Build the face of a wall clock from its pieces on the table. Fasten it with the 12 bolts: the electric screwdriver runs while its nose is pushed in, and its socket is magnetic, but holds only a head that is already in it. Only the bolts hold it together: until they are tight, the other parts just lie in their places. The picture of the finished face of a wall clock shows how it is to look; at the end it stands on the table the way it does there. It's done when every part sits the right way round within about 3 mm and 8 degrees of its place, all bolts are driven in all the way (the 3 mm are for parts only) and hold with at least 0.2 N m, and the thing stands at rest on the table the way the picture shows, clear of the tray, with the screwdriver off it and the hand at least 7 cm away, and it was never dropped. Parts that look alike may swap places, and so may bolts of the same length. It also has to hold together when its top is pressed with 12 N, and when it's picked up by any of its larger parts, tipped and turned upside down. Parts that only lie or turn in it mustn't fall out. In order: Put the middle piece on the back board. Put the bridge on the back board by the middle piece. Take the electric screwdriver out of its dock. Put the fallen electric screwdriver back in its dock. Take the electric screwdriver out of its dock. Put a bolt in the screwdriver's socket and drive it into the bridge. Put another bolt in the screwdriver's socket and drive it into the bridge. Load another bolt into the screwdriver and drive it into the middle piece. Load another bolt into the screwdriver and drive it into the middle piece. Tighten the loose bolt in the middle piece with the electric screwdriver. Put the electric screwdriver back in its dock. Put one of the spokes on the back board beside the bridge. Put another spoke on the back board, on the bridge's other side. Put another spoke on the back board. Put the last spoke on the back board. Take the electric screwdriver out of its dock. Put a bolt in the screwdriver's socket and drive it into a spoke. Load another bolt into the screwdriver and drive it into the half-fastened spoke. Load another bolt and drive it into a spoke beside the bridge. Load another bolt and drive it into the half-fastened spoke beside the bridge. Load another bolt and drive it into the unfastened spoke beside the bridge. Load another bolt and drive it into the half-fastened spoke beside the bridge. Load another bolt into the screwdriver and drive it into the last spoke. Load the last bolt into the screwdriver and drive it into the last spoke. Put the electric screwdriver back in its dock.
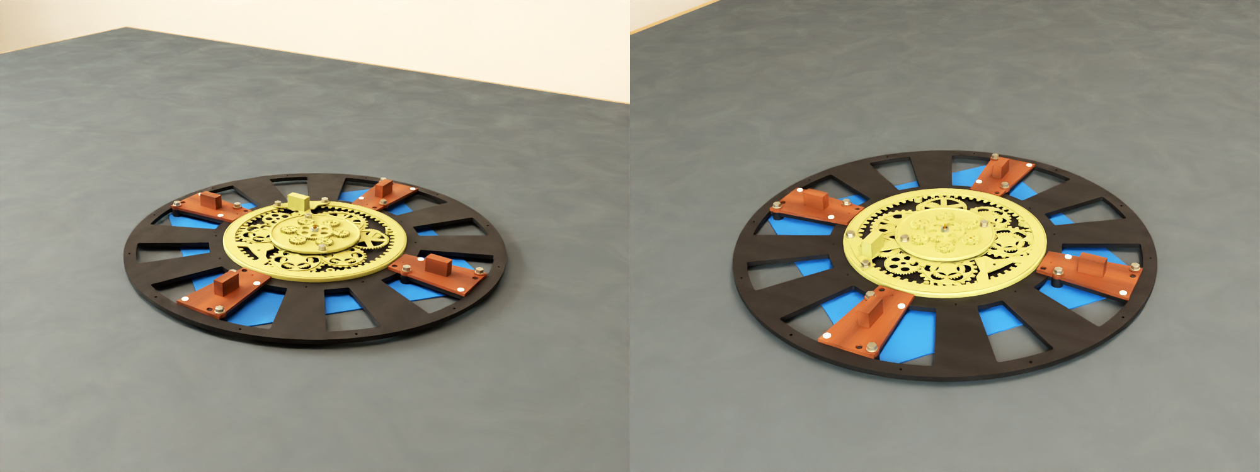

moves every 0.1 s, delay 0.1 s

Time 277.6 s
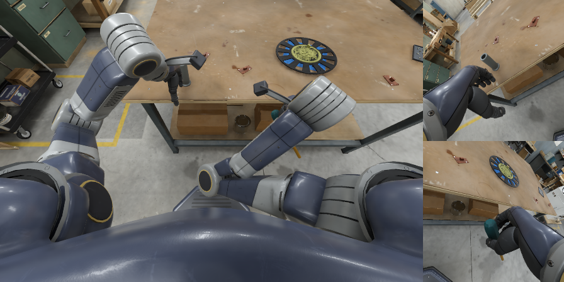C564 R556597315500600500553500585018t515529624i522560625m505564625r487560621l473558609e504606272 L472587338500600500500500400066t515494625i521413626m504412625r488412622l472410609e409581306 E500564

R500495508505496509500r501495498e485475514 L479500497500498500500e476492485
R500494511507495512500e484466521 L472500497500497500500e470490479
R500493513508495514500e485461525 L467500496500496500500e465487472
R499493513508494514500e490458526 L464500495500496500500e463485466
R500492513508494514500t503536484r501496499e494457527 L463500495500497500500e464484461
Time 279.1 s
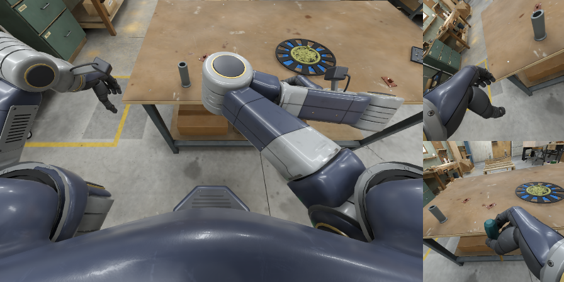C564 R551589337431568526528493596018t515529624i522560625m505564625r487559622l473558609e508550307 L419590333500600500518500402066t515494625i521413626m504412625r488412622l472410609e377578257 E500564

R500497503502498504500 L492500498500499501500
R501498500501499502500t503536484
hold
hold
hold
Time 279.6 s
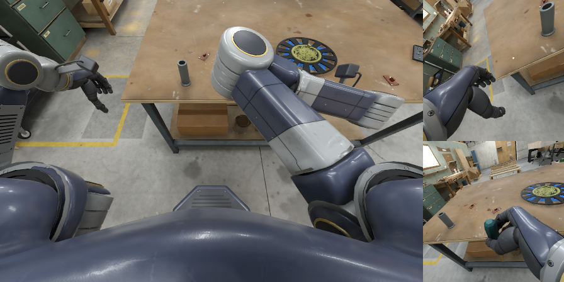C564 R551586340425560526525491596018t516529624i522560625m505564625r487559622l473558609e513543309 L414588332500600500519500402066t515494625i521413626m504412625r488412622l472410609e376577254 E500564

L501498499
R501497499e500494499 L501496499
R501491499t504536484 L501491499e500493500
R501485499 L501486499e501487499
R501481499m499484492r500496498 L501481499e501482499
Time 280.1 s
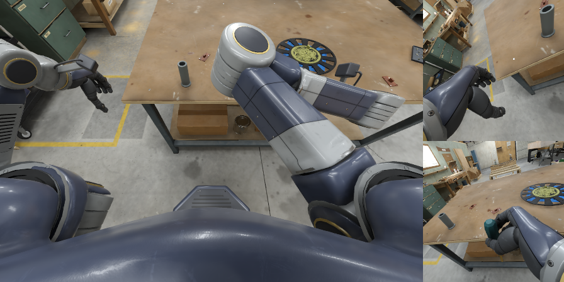C564 R551586339425561526526491596018t516529624i522560625m505564625r487559621l473558609e513543309 L414588332500600500519500402066t515494625i521413626m504412625r488412622l472410609e376578255 E500564

R501477499 L501477499e500478500
R501473499m500484492e499477500 L501473499e499474500
R501469499t502536483i498480491r501499500e499473500 L501469499e500471500
R501466499e500468500 L501466499e500468500
R501464498e500465501 L501465499e501466499
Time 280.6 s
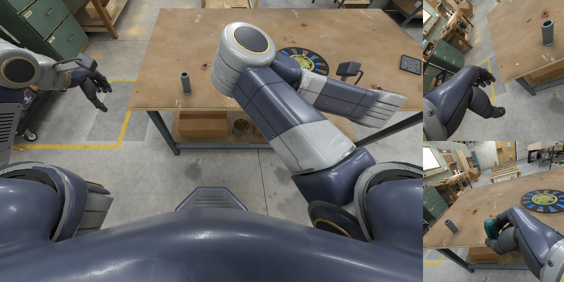C564 R551584340425561526526491596017t517529624i521560625m504563624r487557621l473558609e513543309 L415587332500600500519500402066t515494625i521413626m504412625r488412622l472410609e376577255 E500564

R501464498t501536483e500464502 L501464499e503465498
R501464499e500463503 L501463499e504465498
R501464499e500464505 L501464499e505466497
R501466499e500466507 L501466499e507468496
R500469499e500468508 L501469499e508471496
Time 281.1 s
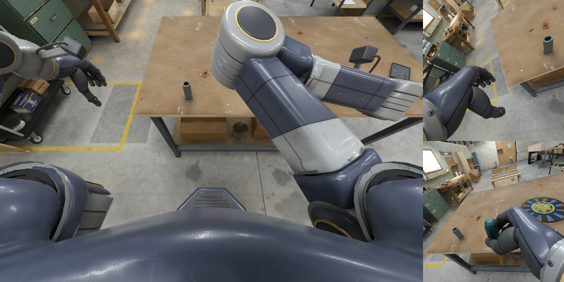C564 R551578339425560526525491596017t517529624i521560625m504563624r487558621l473558609e513536307 L414580332500600500519500402066t515494625i521413626m504412625r488412622l472410609e374570255 E500564

R500472499t500536483e500471510 L501472499e508474495
R501476499e500475511 L501477499e509478495
R501481499e500479511 L501481499500499500500e509484495
R500486499e500485511 L501486499e509489496
R500492499t501536484i499481492e500491510 L501492499e509494496
